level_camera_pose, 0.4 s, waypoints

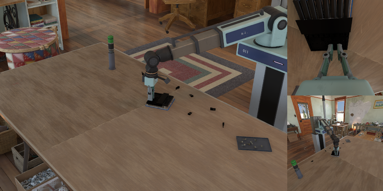R 32 1003 1706, -1 100 0, -37 -1 -93, 12. Base. Camera 1040, 0 50 86, 100 1 0
R508751677499600500463499407012 B500500500

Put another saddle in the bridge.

R508751677499600501463500407027
